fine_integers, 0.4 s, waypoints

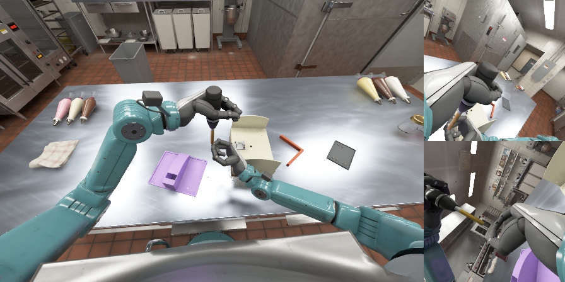R 398 -22 213, 2 94 35, 100 -3 3, 0, tips 19 42 105, 19 53 107, 6 45 64. L 387 -85 378, -31 -92 -24, -94 33 -4, 0, tips 15 -43 123, 21 -48 124, 5 -40 122. Base. Head -5 53. Camera 138 -6 607, 60 -5 -80, -9 -100 0
39758,-2216,21265,-9412,-9492,-14044,0,1854,4234,10506,1949,5278,10740,631,4464,6405,38684,-8464,37798,10822,-15720,8925,0,1519,-4315,12269,2135,-4792,12449,476,-4050,12214,0,0,0,-870,9230

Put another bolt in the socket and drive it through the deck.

39694,-2364,21200,-9413,-9492,-14044,0,1855,4356,10473,1986,5049,10595,629,4471,6405,38665,-8456,37816,10850,-15759,8893,0,2721,-7509,10472,1696,-1439,10070,600,-3313,11649,5,-18,-4,-888,9220
